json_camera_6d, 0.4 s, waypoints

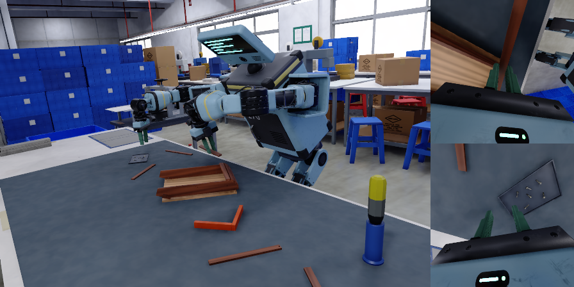R -402 -12 1791, 8 96 27, -25 28 -93, 41. L -18 27 1402, 32 87 37, 82 -45 34, 15. Base. Camera 513, -8 -96 -27
{"right": {"position": [-0.402, -0.012, 1.791], "rotation": [0.964, -0.009, -0.266, -0.253, 0.280, -0.926], "gripper": 0.041}, "left": {"position": [-0.018, 0.027, 1.402], "rotation": [-0.467, -0.194, 0.863, 0.823, -0.453, 0.343], "gripper": 0.015}, "base": [0.000, 0.000, 0.000]}

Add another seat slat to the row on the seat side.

{"right": {"position": [-0.402, -0.012, 1.791], "rotation": [0.964, -0.009, -0.266, -0.253, 0.280, -0.926], "gripper": 0.041}, "left": {"position": [-0.017, 0.027, 1.402], "rotation": [-0.467, -0.195, 0.862, 0.823, -0.452, 0.343], "gripper": 0.008}, "base": [0.006, 0.055, -0.067]}
